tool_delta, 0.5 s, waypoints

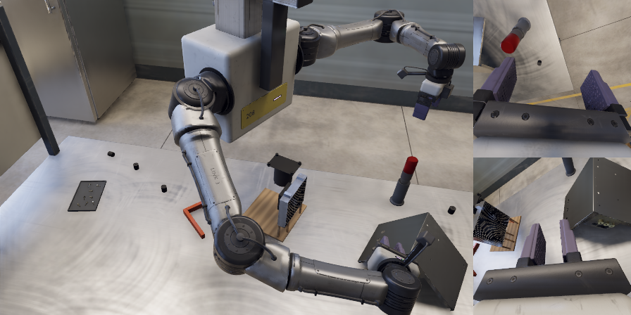R 362 745 552, 28 37 88, 89 25 -39, 24. L 596 640 1010, -1 100 0, 68 0 73, 94. Base. Camera 960, 0 64 77, 100 1 0

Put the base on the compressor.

R419534580488546546500 L500500500500500500500 B500500500
